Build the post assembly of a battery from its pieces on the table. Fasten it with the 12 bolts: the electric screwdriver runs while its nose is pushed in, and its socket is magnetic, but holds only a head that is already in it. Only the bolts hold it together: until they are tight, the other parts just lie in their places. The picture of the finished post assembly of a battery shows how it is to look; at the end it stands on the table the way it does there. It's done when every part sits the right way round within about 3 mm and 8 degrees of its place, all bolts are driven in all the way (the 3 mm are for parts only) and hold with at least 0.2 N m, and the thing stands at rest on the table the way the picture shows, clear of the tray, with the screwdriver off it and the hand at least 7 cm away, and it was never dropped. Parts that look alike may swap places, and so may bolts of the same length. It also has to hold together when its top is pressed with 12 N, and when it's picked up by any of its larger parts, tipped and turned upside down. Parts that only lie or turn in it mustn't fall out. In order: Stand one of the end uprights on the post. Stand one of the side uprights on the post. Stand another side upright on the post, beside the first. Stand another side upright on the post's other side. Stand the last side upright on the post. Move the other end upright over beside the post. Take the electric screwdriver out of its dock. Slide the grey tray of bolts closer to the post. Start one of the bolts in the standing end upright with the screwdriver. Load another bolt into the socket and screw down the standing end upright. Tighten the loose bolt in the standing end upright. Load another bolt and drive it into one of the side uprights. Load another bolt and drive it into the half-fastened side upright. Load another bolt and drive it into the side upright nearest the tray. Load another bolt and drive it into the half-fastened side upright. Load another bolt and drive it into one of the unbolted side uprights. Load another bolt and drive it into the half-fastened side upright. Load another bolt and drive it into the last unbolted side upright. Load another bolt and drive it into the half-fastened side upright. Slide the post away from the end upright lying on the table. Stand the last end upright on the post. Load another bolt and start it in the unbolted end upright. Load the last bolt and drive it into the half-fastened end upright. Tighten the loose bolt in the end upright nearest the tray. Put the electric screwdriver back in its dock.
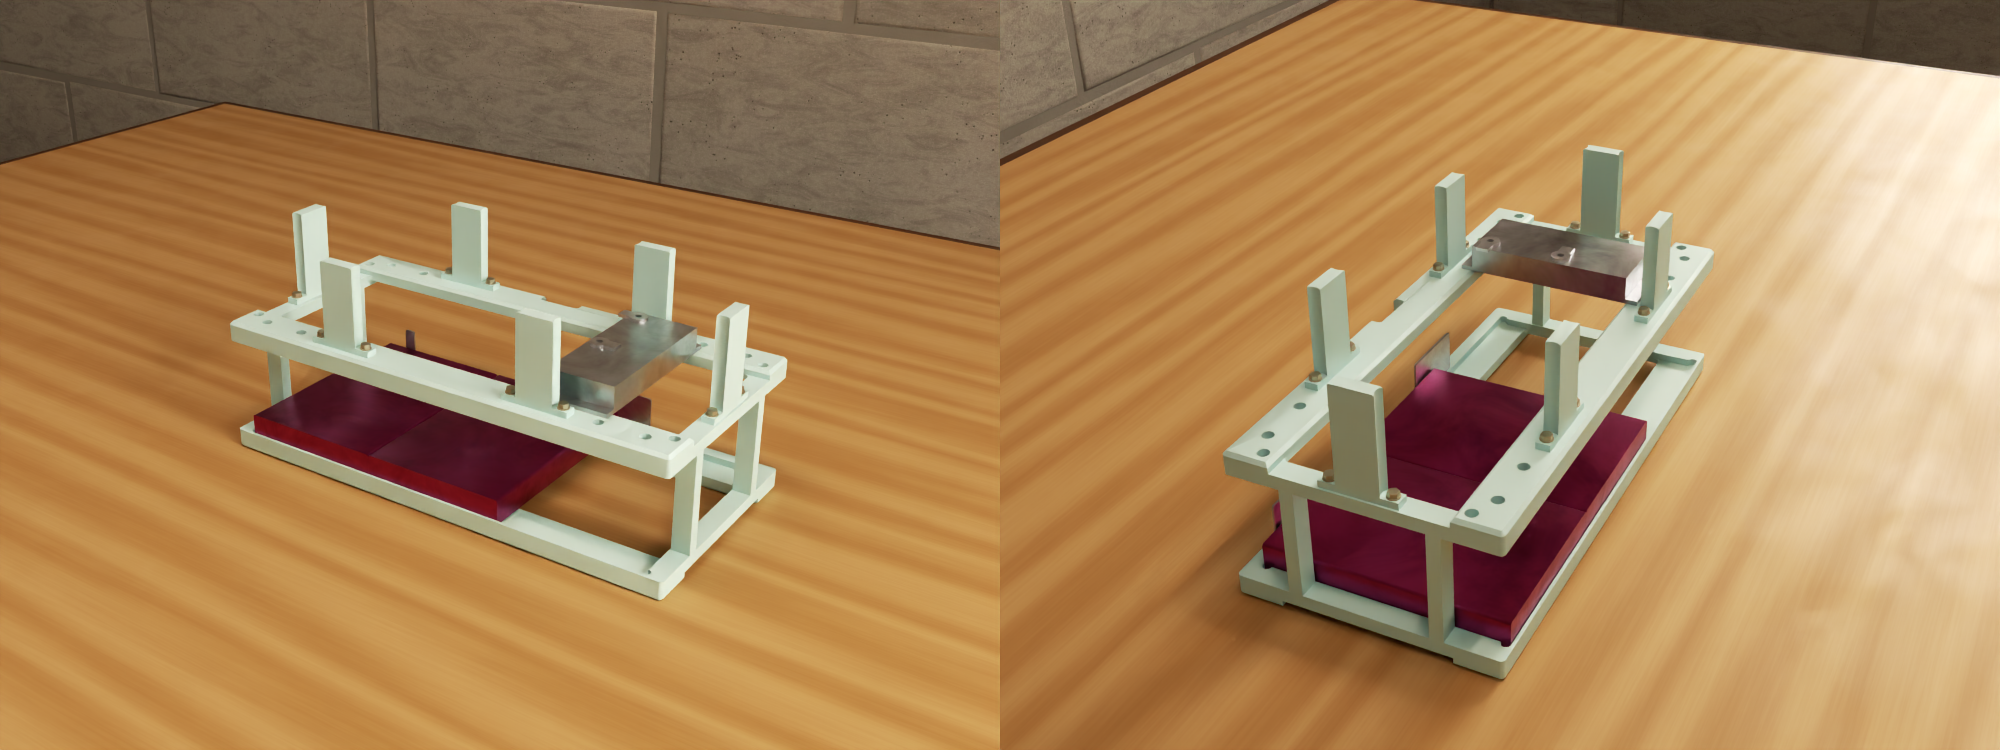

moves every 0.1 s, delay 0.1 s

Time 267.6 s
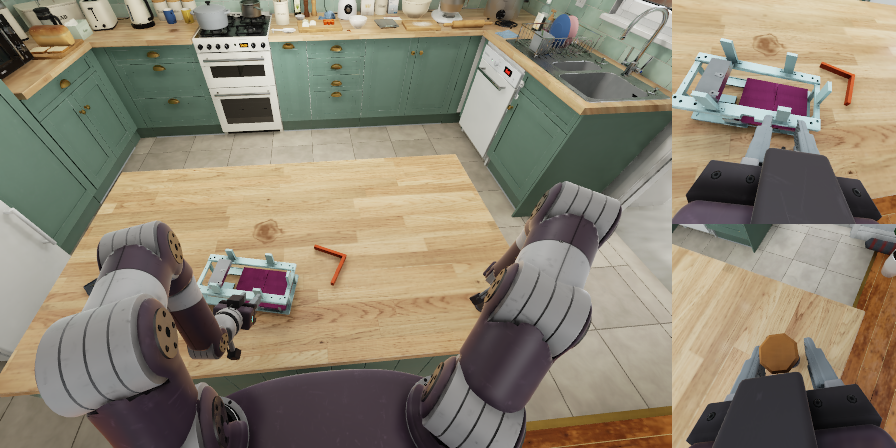C550 R628695357549577540564500423056e589583319 L440697342509565575599500488033e431591306

R509498506501501500500
R505498503
hold
R500499500500500499500
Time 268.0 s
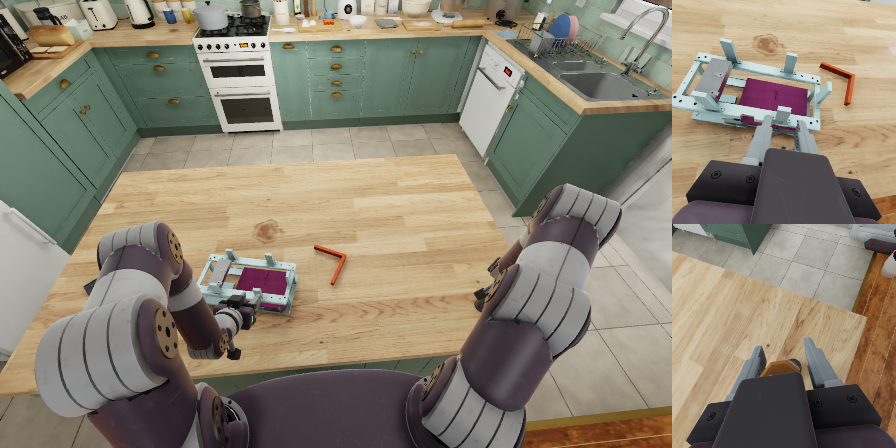C550 R632695360549577540563500422056e591584319 L440697342509565575599500488033e431591306

R500499500500500499460
R499499500500500500460
R499498499500500500460
R499499499500500500490
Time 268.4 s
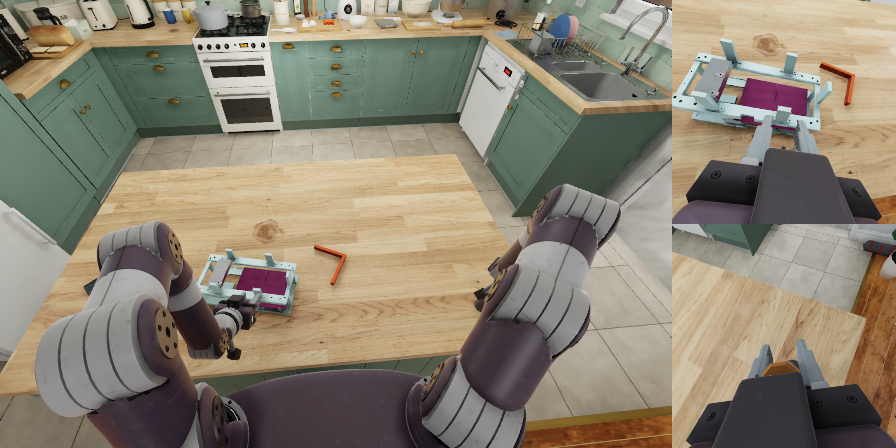C550 R632695360550577540563500422035e590585320 L440697342509565575599500488033e431591306

R499499499500500500490
R499499499500500500490
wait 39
R499497499 L499499499499500500533
R498492499 L500498499498502499500
